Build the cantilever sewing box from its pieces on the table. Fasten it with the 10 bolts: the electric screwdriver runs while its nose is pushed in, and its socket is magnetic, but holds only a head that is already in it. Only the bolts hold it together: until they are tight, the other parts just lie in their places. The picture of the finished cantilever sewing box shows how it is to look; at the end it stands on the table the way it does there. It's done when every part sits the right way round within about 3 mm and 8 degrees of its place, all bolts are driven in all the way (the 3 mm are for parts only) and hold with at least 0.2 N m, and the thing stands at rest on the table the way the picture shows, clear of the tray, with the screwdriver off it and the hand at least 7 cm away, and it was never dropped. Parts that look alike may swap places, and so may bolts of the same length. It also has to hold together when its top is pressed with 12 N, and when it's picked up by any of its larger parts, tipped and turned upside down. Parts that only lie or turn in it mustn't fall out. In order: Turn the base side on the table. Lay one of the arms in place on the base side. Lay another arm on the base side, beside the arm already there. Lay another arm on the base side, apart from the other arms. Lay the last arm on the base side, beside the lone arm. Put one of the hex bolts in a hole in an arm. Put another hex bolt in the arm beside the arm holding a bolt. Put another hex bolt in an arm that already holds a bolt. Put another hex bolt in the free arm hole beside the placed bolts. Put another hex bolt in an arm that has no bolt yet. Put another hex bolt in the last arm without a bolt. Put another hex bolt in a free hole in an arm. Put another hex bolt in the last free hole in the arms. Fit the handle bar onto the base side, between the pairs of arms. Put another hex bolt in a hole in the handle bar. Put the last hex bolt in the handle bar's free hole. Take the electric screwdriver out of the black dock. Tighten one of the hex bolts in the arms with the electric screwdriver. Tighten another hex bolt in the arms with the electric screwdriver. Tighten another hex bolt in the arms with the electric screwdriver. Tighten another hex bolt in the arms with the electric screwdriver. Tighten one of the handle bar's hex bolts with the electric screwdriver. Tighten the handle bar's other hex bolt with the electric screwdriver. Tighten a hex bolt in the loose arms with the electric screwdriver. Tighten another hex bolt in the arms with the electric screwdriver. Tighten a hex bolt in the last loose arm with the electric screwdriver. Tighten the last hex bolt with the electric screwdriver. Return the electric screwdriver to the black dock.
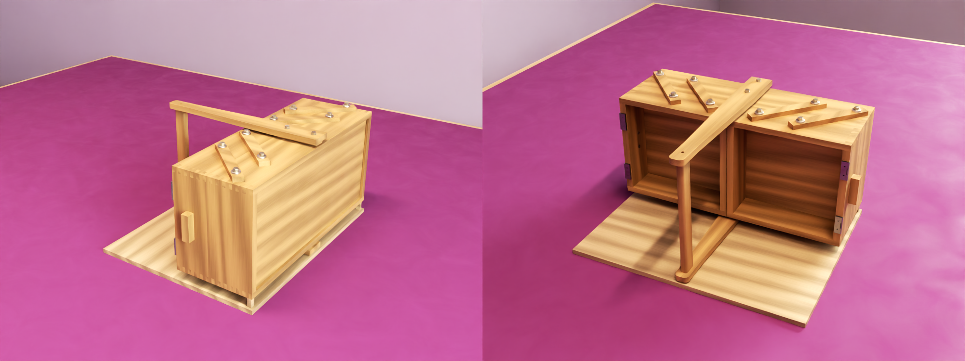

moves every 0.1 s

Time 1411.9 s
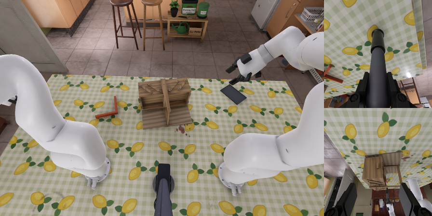C557 R586637388443582502496500400075e587557290 L323651361516595528414499551031e408559309

hold
L501501499
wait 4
L501502499499500500525
hold
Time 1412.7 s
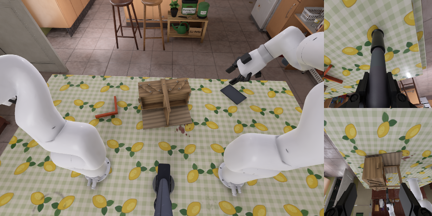C557 R586637388443582502496500400075e587557290 L323651361516595528414499551031e408559308

hold
hold
hold
hold
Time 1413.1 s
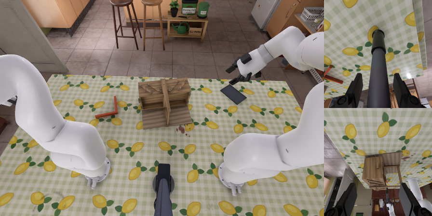C557 R586637388443582502496500400075e587557290 L323652361516595527414500551056e408559309

hold
L500499500
L499497500
L498492499
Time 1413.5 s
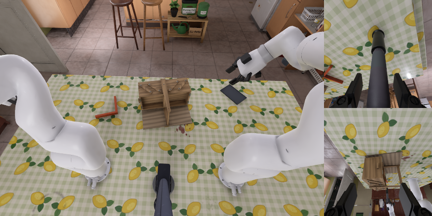C557 R586637388443582502496500400075e587557290 L323651361516595527414500551056e408559308

L497488497
L496480494
L496473492
L494466490
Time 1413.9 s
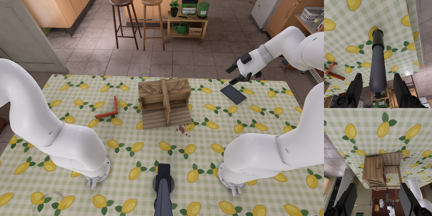C557 R586637388443582502496500400075e587557290 L322644359516595527414499551056e408558303

L493461488
L493462489
L494467491
L497479494
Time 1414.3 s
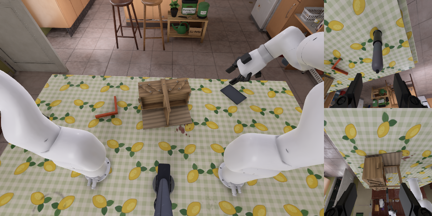C557 R586637388443582502496500400075e587557290 L319628354515595527414499551056e406557295

L498488497
L500497498
hold
hold
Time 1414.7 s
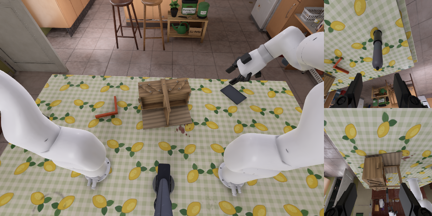C557 R586637388443582502496500400075e587557290 L318626354516595527414499551056e406557295

hold
L500500500
hold
hold
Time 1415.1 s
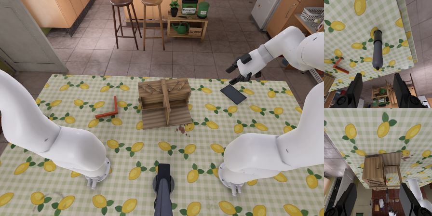C557 R586637388443582502496500400075e587557290 L318626354516595527414500551056e406557295

hold
hold
hold
hold
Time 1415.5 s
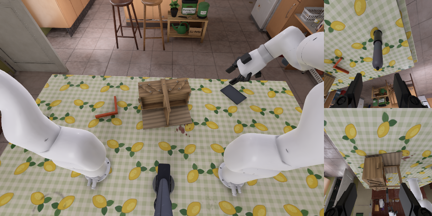C557 R586637388443582502496500400075e587557290 L318626354516595527414500551056e406557295

done
